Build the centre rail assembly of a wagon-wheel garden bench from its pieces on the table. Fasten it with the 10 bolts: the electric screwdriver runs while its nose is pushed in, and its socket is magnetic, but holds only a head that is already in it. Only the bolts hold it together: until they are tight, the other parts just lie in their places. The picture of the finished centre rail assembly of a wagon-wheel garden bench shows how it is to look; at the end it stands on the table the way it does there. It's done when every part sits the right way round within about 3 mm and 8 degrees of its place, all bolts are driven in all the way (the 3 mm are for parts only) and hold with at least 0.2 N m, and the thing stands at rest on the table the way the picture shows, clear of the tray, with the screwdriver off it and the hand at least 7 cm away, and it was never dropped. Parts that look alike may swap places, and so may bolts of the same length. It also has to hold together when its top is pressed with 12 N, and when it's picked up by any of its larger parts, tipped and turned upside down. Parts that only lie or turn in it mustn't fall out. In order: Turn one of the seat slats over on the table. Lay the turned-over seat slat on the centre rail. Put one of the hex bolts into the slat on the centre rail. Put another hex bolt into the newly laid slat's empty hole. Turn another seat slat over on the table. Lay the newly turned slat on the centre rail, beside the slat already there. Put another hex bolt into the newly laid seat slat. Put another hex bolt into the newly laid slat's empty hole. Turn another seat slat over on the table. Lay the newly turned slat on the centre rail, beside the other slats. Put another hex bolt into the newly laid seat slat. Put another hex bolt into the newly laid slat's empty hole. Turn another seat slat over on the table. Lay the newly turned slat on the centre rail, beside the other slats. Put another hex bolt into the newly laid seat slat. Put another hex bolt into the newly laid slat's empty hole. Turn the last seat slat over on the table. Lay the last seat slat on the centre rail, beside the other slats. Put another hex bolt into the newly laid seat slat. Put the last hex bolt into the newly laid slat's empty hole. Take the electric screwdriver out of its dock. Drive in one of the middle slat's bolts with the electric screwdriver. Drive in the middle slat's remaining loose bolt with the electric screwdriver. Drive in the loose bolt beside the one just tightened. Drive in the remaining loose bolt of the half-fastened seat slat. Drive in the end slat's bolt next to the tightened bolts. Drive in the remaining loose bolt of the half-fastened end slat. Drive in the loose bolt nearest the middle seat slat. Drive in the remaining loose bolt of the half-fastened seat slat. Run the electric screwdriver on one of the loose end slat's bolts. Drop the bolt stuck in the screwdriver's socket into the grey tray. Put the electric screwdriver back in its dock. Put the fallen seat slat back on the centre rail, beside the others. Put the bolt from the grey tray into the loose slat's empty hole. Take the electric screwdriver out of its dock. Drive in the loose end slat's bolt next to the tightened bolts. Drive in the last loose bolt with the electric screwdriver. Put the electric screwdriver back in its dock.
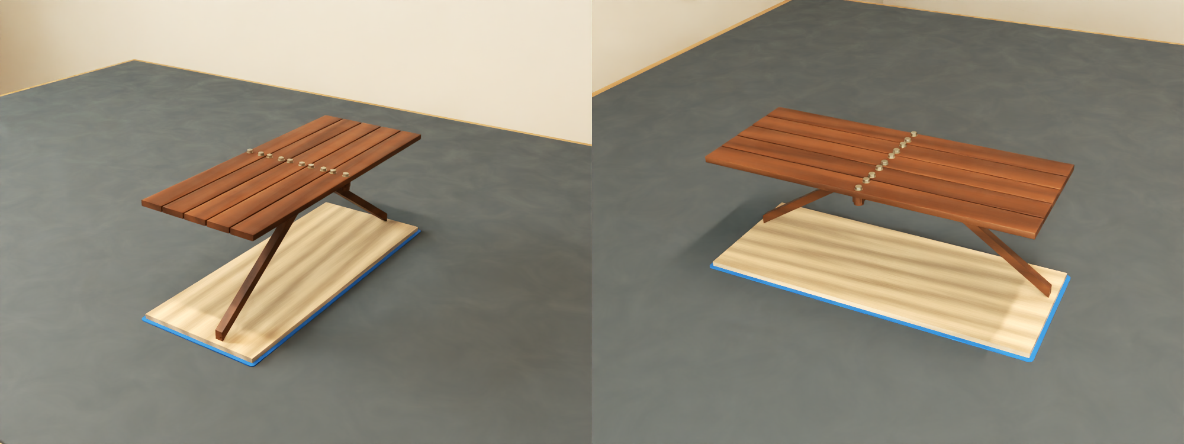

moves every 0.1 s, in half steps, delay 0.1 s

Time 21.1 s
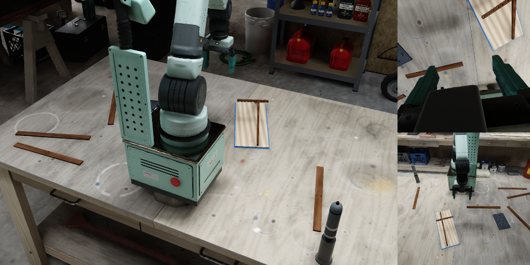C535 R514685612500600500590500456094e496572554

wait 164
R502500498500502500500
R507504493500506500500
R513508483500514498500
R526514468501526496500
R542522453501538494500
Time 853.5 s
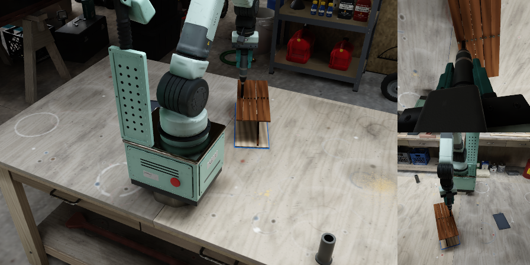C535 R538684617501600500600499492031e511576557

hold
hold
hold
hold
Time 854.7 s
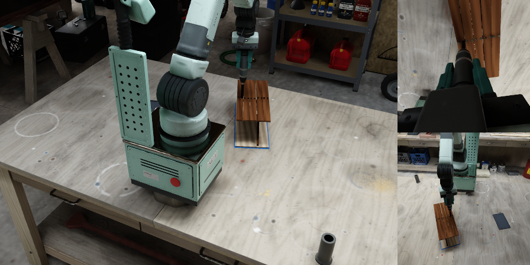C535 R538684617500600500600500492031e511577558

hold
R500506500
hold
R500508500
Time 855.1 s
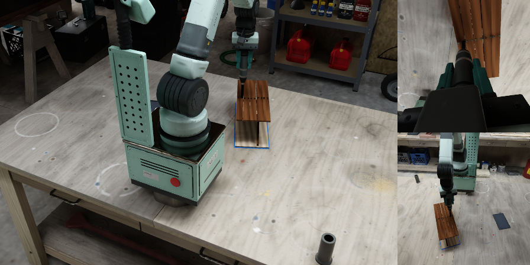C535 R538685617500600500600500492031e511577558

hold
R500508500
R500508500
hold
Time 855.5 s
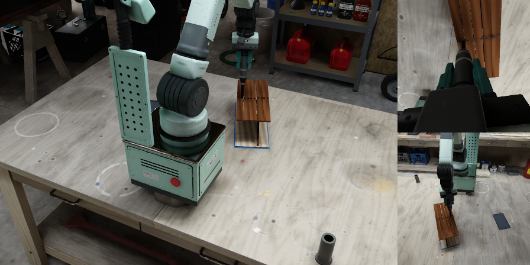C535 R538685617500600500600500492031e511577558

R500508498
hold
R500508498
hold
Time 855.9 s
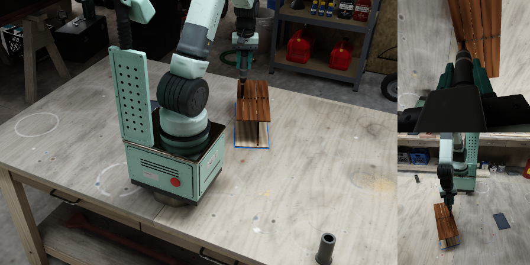C535 R538685617500600500600500492031e511577558

hold
hold
R500508500
hold
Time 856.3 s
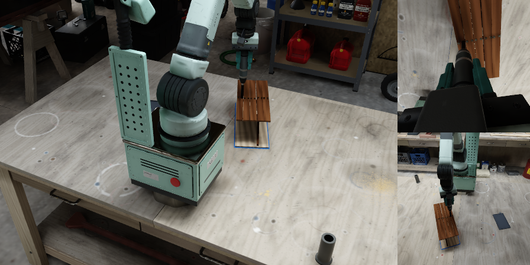C535 R538685617500600500600500492031e511577558

hold
hold
R498508498
hold
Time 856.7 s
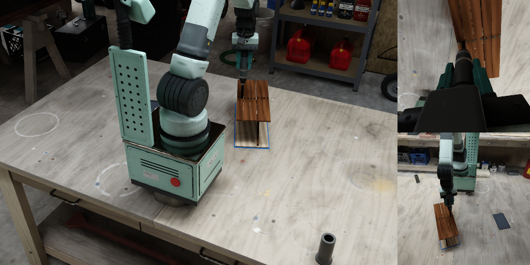C535 R538685617500600500600500492031e511577558

hold
R500508498
hold
hold
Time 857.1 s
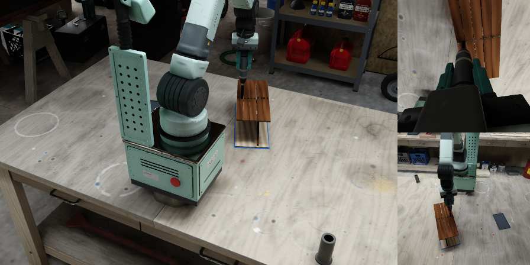C535 R538685617501600500600499493031e511577558

R498508500
hold
R500508500
R500496500
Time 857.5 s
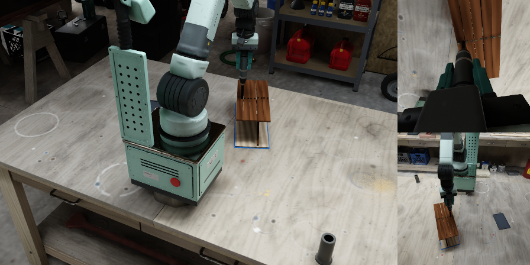C535 R538686617501600500600499492031e511577558

R500476502
R497468505
R493474507
R488488513
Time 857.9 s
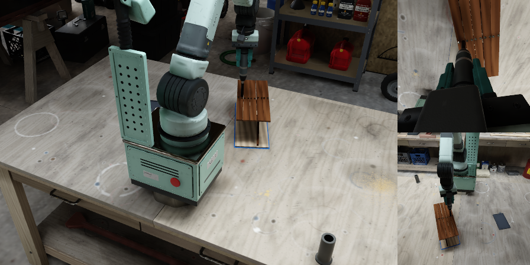C535 R538682617501600500600499492031e510576557

R489500514
R490502512
hold
R498498502
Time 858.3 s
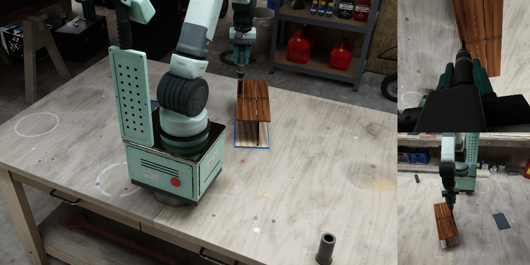C535 R536681620501600500600499492031e509576558

hold
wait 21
R500498498
R499500494
R496500491498500500500
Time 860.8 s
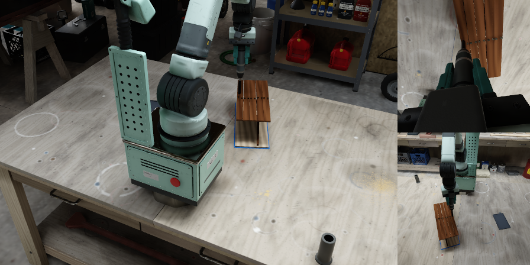C535 R536681620501600500600499492031e509576558

R496502489
R496502491
R498502492
R499500496
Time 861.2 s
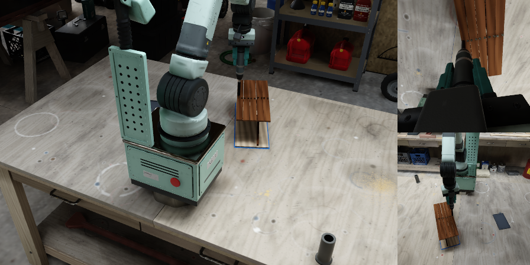C535 R535682618500600499600500492031e509576557

hold
hold
R500500500
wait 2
R502500500
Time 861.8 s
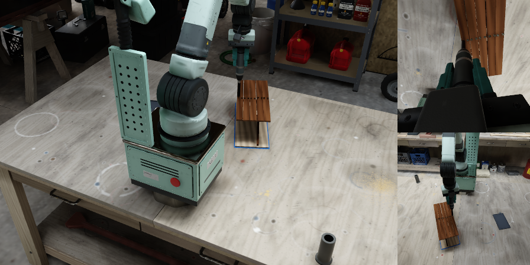C535 R535682618500600499600500492031e509576557

hold
R500500500
R500500500
hold
R500498500
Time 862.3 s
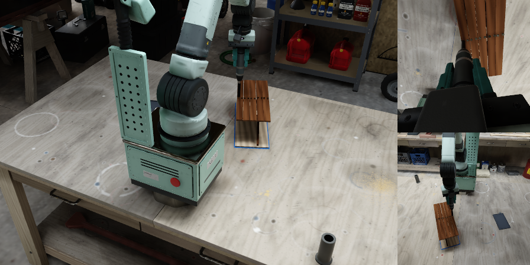C535 R535683618500600499600500492031e509576557

hold
hold
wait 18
R500500498
R500502498
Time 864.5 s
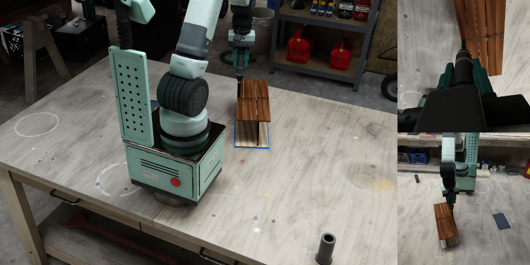C535 R535683618500600499600500492031e509576557

R500504500
R500506500
R500508500
R500508500
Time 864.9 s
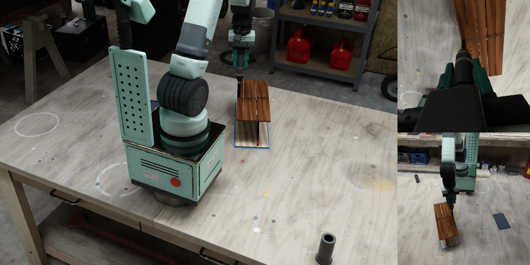C535 R535683617500600499600500492031e509576558

R500508500
R500508500
hold
R502508500
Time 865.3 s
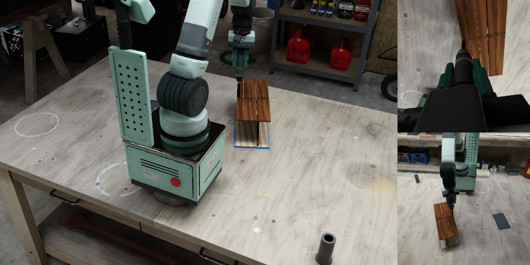C535 R535684618499600498600500493031e509576558

hold
R500508498
hold
R500506500
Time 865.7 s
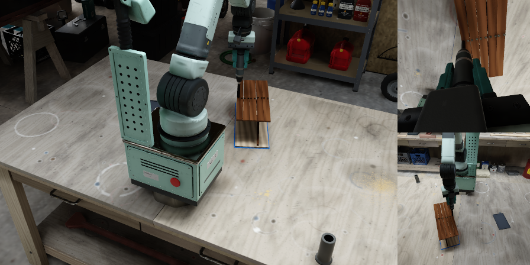C535 R535684617500600499600500492031e509576558

R500506500
R500508500
hold
hold
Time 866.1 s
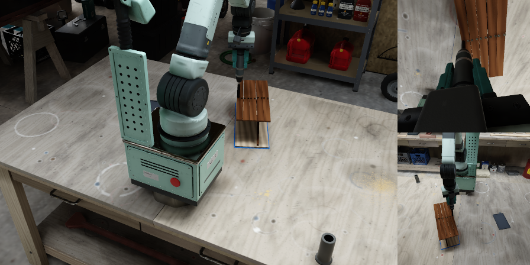C535 R535684618500600499600500492031e509576558

R500506498
R500508498
R500508500
hold
